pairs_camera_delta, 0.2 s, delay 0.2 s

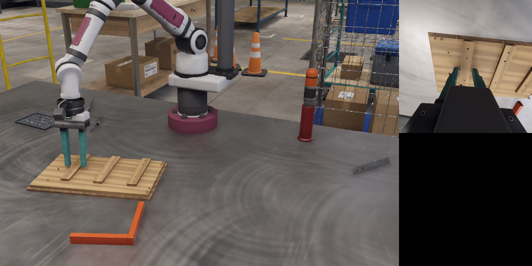R -334 77 1111, -1 96 28, 99 6 -15, 34. Camera 1318, -1 -91 -41

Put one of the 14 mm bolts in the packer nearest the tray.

position x=-18 y=-53 z=+2 rotation rx=+0.4 ry=+3.5 rz=+0.9 grip=-21
